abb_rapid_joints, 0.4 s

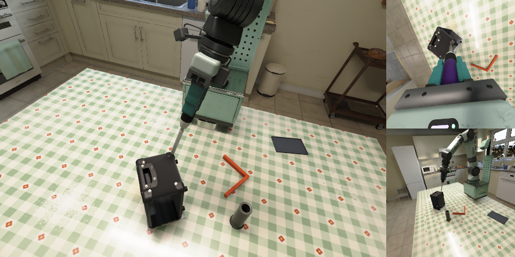R joints 10 7 23 119 -25 45 -53, 413 -4 371, 25 -21 -95, -95 11 -28, 30. Camera 764 76 651, -70 -14 -70, -28 95 9
MoveAbsJ [10.1,7.1,23.1,118.9,-25.0,45.4,-53.2], vmax, fine, tool0;
g_MoveTo 29.8;

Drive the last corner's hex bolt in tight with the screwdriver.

MoveAbsJ [10.2,6.8,23.0,118.9,-24.8,45.5,-53.4], vmax, fine, tool0;
g_MoveTo 0.0;
